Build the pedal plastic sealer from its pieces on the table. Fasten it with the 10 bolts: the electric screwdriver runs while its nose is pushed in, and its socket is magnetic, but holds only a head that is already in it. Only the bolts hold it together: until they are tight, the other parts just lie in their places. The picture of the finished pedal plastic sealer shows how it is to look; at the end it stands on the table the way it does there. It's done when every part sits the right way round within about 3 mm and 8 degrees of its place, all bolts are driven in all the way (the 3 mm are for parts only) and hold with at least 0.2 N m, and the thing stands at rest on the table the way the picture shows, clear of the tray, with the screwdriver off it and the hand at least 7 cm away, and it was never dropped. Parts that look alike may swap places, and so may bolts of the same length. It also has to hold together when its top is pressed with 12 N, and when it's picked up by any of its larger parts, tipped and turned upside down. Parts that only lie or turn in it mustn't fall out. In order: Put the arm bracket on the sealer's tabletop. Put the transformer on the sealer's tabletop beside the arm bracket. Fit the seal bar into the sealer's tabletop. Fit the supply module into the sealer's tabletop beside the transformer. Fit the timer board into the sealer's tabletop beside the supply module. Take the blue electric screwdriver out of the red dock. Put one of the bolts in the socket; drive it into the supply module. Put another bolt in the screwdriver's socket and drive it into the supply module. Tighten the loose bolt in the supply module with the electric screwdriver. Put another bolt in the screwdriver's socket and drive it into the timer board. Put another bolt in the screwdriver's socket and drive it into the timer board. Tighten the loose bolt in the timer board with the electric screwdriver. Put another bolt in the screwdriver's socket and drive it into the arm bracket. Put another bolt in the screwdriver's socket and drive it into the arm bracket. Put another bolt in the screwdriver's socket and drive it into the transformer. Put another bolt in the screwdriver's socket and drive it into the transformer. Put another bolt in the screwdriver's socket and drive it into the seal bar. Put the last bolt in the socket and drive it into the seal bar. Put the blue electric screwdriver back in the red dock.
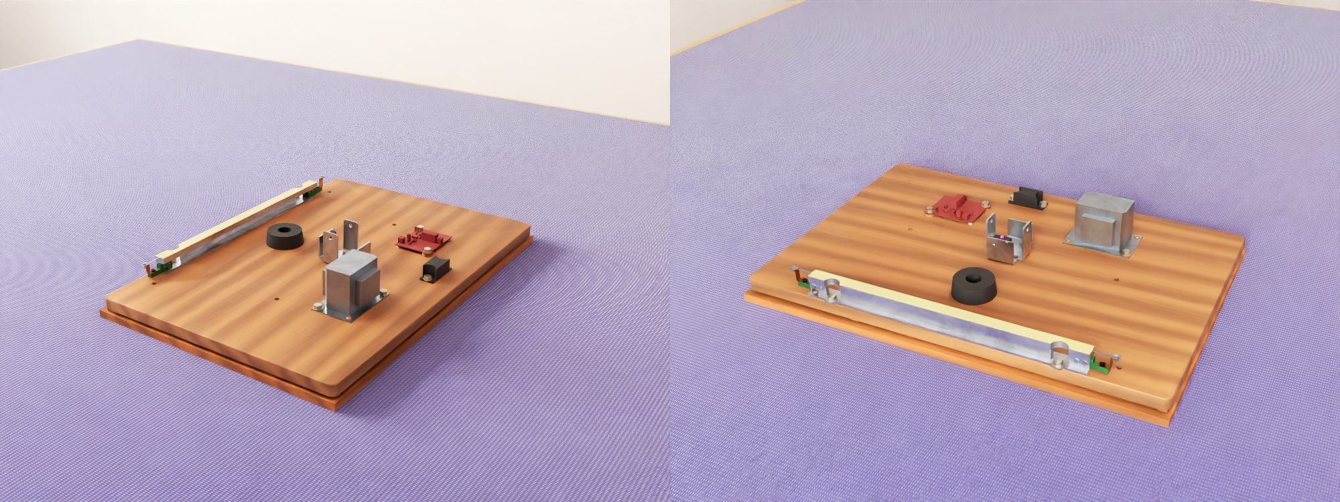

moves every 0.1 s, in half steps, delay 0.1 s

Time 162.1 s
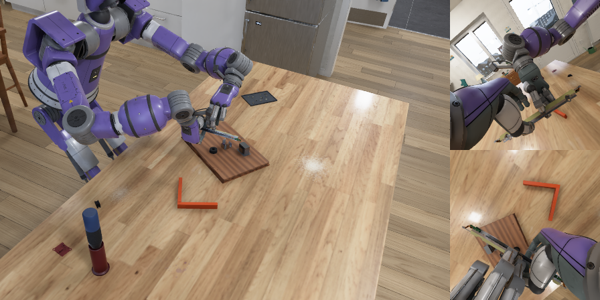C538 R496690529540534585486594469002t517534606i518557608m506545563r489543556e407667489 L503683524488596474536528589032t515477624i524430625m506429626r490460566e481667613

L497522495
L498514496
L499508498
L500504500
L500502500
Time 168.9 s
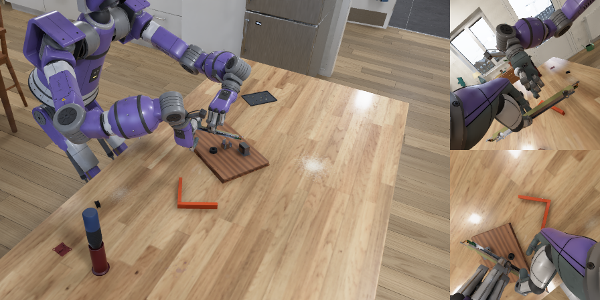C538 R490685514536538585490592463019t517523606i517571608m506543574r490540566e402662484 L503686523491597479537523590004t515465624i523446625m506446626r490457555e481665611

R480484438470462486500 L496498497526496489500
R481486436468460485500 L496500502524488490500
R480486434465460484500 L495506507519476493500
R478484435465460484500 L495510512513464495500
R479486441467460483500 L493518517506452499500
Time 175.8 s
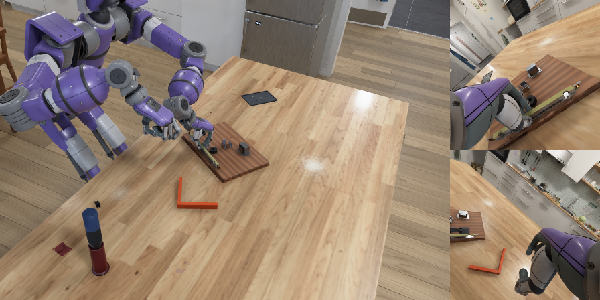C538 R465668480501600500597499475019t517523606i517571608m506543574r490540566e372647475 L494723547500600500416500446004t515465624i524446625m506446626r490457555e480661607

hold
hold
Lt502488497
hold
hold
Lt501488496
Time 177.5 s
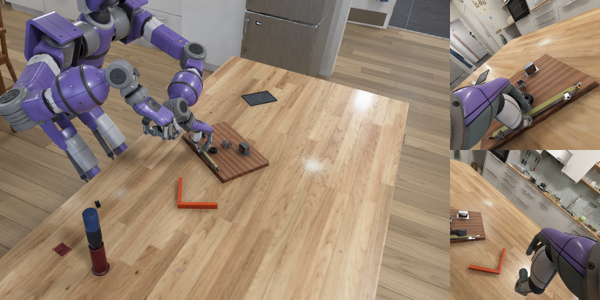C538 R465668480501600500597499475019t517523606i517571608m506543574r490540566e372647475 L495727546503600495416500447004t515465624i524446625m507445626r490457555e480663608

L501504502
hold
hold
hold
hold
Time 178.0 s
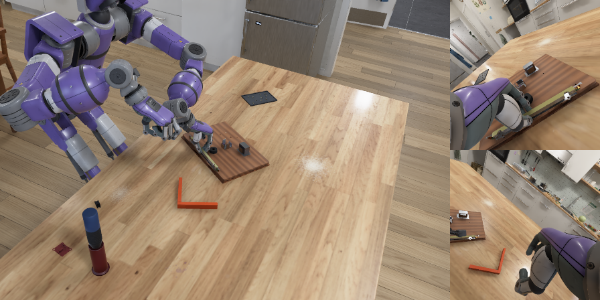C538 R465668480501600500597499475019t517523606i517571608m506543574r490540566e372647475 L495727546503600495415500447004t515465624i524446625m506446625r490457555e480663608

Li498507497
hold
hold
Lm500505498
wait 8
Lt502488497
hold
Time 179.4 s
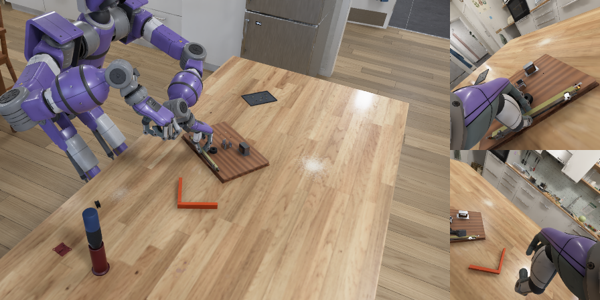C538 R465668480501600500597499475019t517523606i517571608m506543574r490540566e372647475 L495727546503600495416500446004t515465624i524446625m507446625r490457555e480663608

hold
Lt502488496
hold
hold
hold
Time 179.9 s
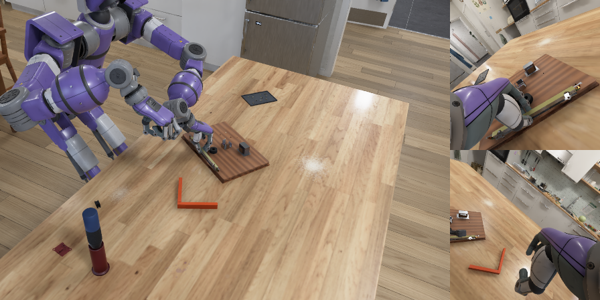C538 R465668480501600500597499475019t517523606i517571608m506543574r490540566e372647475 L495727546503600495416500446004t516465624i524446625m507446625r490457555e480663608

hold
hold
Li499506498
hold
hold
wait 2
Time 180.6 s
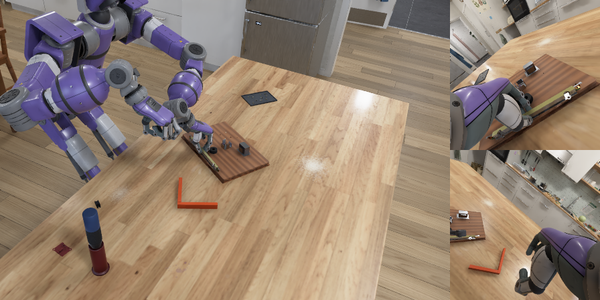C538 R465668480501600500597499475019t517523606i517571608m506543574r490540566e372647475 L495727546503600495416500446004t516465624i524446625m507446626r490457555e480663608

hold
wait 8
Li498507497
L498500501
L498498501
L499498498500496500500
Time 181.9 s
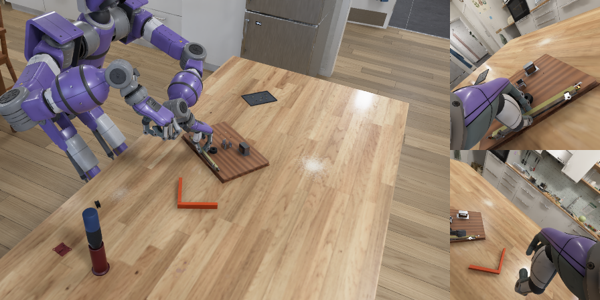C538 R465668480501600500597499475019t517523606i517571608m506543574r490540566e372647475 L494727546503600495416500447004t516465624i524446625m507446626r490457555e480663608

L501498497500492500500
L499500498
hold
L500502500
L501502497
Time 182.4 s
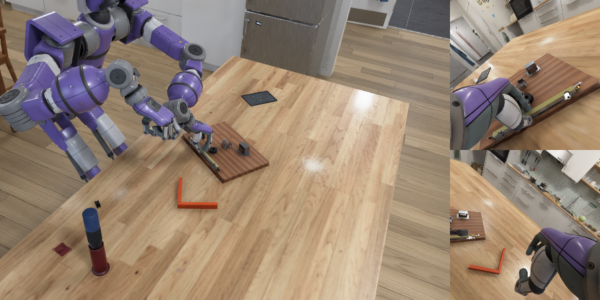C538 R465668480501600500597499475019t517523606i517571608m506543574r490540566e372647475 L495727546503600495417500444004t516465624i524446625m507446626r490457555e479664607

Lm499506497
L500502500t502488496
hold
Li498506498
L500502500m500505498
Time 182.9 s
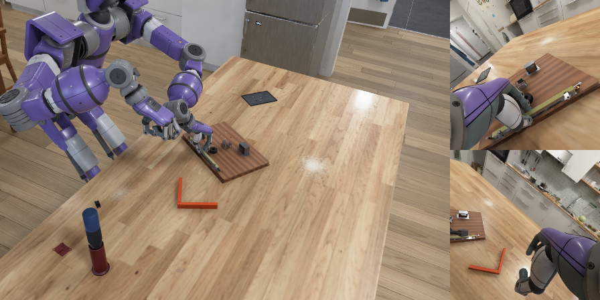C538 R465668480501600500597499475019t517523606i517571608m506543574r490540566e372647475 L495727546503600495417500444004t516465624i524446625m506446625r490457555e479664607

hold
L500502500500498500500
hold
hold
hold
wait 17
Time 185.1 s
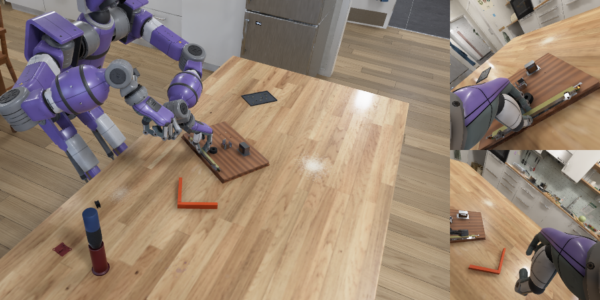C538 R465668480501600500597499475019t517523606i517571608m506543574r490540566e372647475 L495727546503600495418500443004t516465624i524446625m507446626r490457555e479664607

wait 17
Lt501491497i499505498m499504498
Lt500497499i500502499m500501499
Lt500501500i500499500m500499500
Lt500501500i500498500
Lt500501500i500498500m500498500
Lt500502500i500497500m500497500
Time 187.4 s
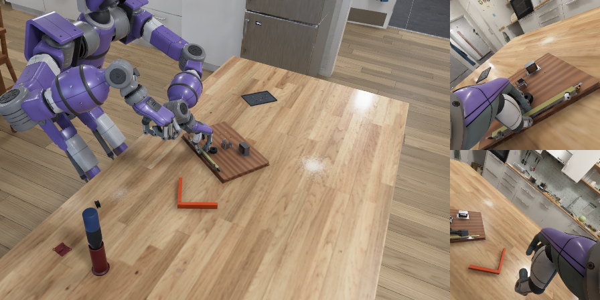C538 R465668480501600500597499475019t517523606i517571608m506543574r490540566e372647475 L495728546503600495418500443008t515467624i524444625m506445625r490457555e479664607

Lt500505500i500493500m500491500r500501502
Lt500508500i500490500m500487500r500501505
Lt500505500m500487500r500502507
Lt500501500m500490500r500502506
L500500500r500501505
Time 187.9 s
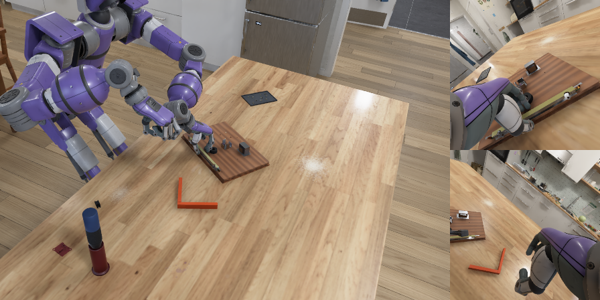C538 R465668480501600500597499475019t517523606i517571608m506543574r490540566e372647475 L495728546503600495418500443026t515474624i524435625m506430625r490459562e479664607

Lm500500501
Li500497501m500504501r500500502
L500498500m500505501
L500494500m500505500r500500501
L500486500
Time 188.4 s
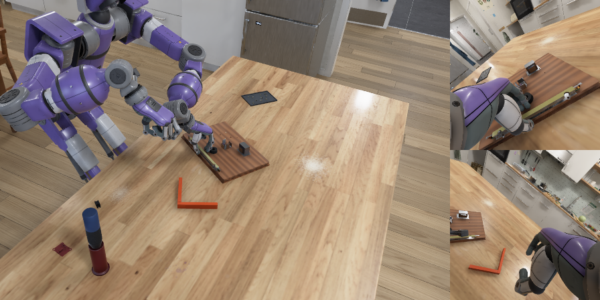C538 R465668480501600500597499475019t517523606i517571608m506543574r490540566e372647475 L494727546503600495418500443024t515473624i524434626m506433626r490460565e479664607

L500476500i500498500
L500462500i500501500e510474502
L500450500m500499500
L500454500
L500466500e506474499
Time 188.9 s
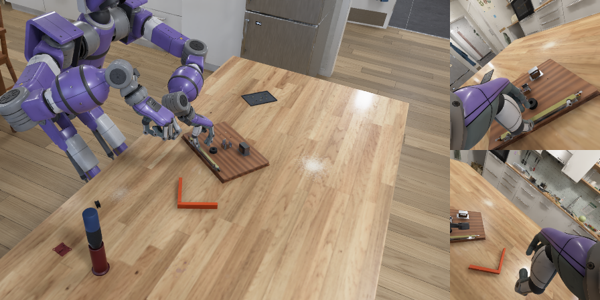C538 R465668480501600500597499475019t517523606i517571608m506543574r490540566e372647475 L494717546503600495418500443024t515473624i524434626m506434625r490460566e481659607

L500482500
hold
hold
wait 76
L499500503500504504500
L499500507499508512500
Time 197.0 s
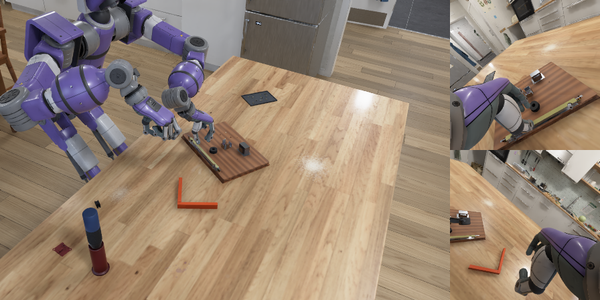C538 R465668480501600500597499475019t517523606i517571608m506543574r490540566e372647475 L494715546503600495418499443024t515473624i524434626m506433625r490460566e482656608

L502498513499512521500e511510530
L504494521497518529500e514518545
L507490528494524532500e516522562
L514480536489530535500e518522574
L523472545486536534500e516524588
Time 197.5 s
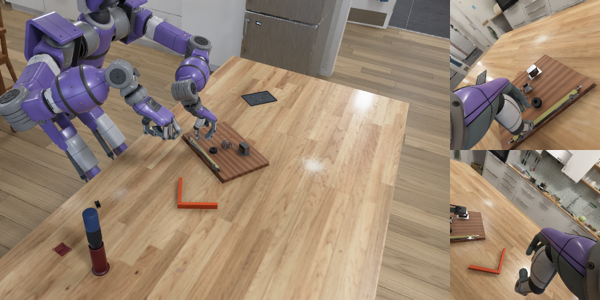C538 R465668480501600500597499475019t517523606i517571608m506543574r490540566e372647475 L494713551480598494412479457024t515473624i524434626m506433625r490460566e486660620

L534458557481542530500e511524600
L543448570478544523500e504520608
L552440584475546513500e498516615
L556432597474548502500e491512619
L558424609477550489500e483506621
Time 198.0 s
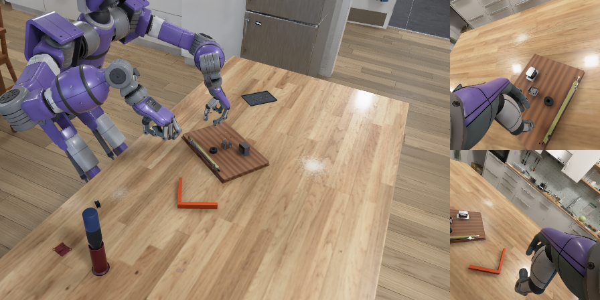C538 R465668480501600500597499475019t517523606i517571608m506543574r490540566e372647475 L504700568458590489410457498024t515473624i524434626m506433625r490460566e487665648

L555422616480548479500e475498614
L549420619487544471500e470492608
L543420619493542465500e466486600
L532422612500538464500e466482587
L523430598504532464500
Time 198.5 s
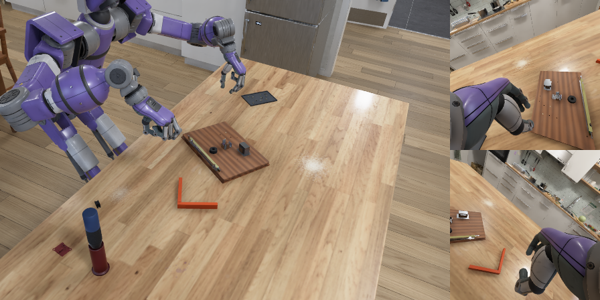C538 R465668480501600500597499475019t517523606i517571608m506543574r490540566e372647475 L518680598475597492410481539024t515473624i524434626m506433625r490460566e479662676

L517438581508528467500e470480560
L511448566508522471500
L505464545508516480500
L502478526505508488500e490492516
L501490511
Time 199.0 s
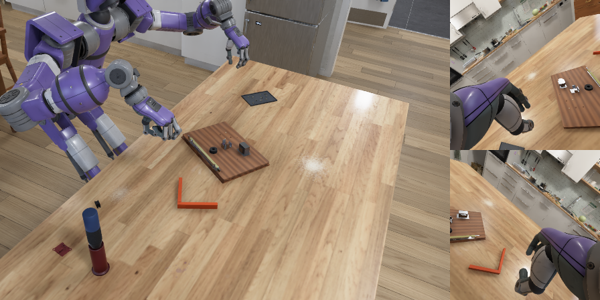C538 R465668480501600500597499475019t517523606i517571608m506543574r490540566e372647475 L522667616499600500418499557024t515473624i524434626m506433625r490460566e473658687

hold
hold
hold
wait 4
B500502500
B500507500
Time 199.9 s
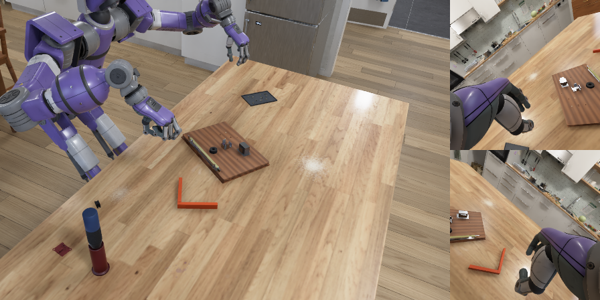C538 R465668480501600500597499475019t517523606i517571608m506543574r490540566e373647475 L522666617500600500418500557024t515473624i524434626m506433625r490460566e473658687

L501500502500502500500 B500512500
B500517500
L502502504500500500500 B500521500
B500525500
L500500500 B500529500
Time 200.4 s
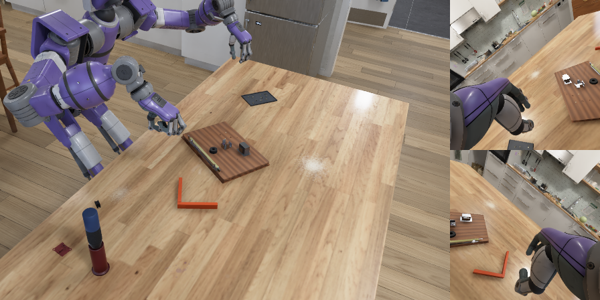C538 R469668488501600500597499475019t517523606i517571608m506543574r490540566e376647483 L526666625500600500418500557024t515473624i524434626m506433625r490460566e477658695

B500532500
B500534500
B500537501
B500539501
B500539500
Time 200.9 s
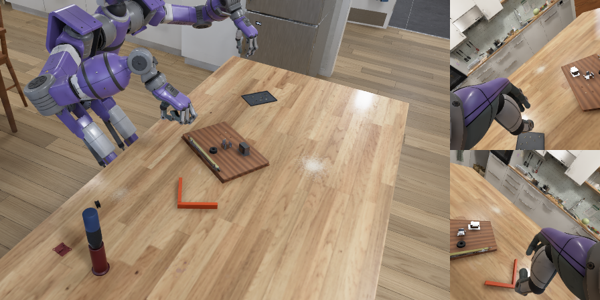C538 R477668505501600500597499475019t517523606i517571608m506543574r490540566e384647500 L534666642500600500418500557024t515473624i524434626m506433625r490460566e485658712

B500540500
B500539500
B500538500
B500536500
B500534500
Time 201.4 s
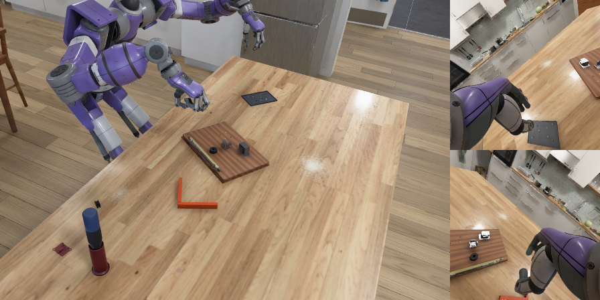C538 R486668523501600500597499475019t517523606i517571608m506543574r490540566e393647518 L542666660500600500418500557024t515473624i524434626m506433625r490460566e493658730

B500532500
B500529500
B500524500
B500520500
B500515500
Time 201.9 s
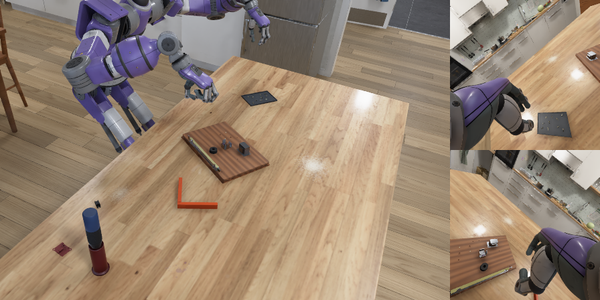C538 R492668536501600499597499475019t517523606i517571608m506543574r490540566e399647530 L548666672500600500418500557024t515473624i524434626m506433625r490460566e499658742

B500510500
B500505500
hold
hold
hold
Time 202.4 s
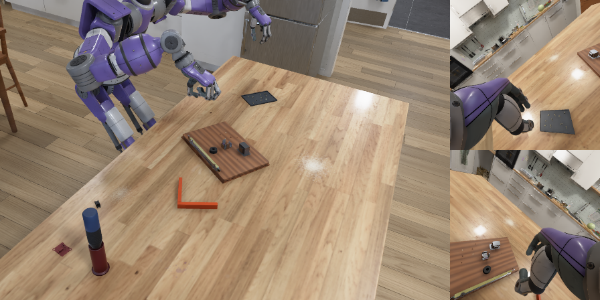C538 R493668538501600500597499475019t517523606i517571608m506543574r490540566e400647533 L549666675500600500418500557024t515473624i524434626m506433625r490460566e500658745

hold
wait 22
Rt500505500i500495500
Rt500503500i500497499
Rt501506499i501494498m500500497r500500498
Rt501508497i502492496r500500497
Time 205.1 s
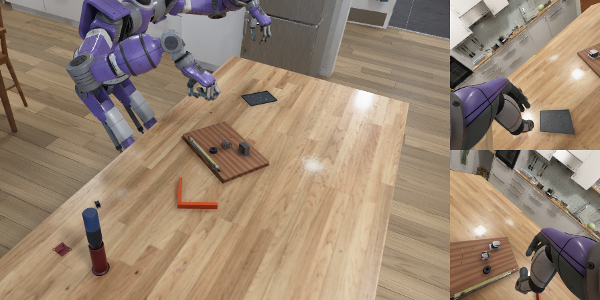C538 R493668538501600500597499475014t517526606i517567607m506543574r490540566e400647533 L549666675500600500418500557024t515473624i524434626m506433625r490460566e500658745

Rt501508497m500500497r500500497
Rt501506498i501494498m500500497r500500497
Rt500495502i499505503m500500503r500500503
Rt499494503
hold
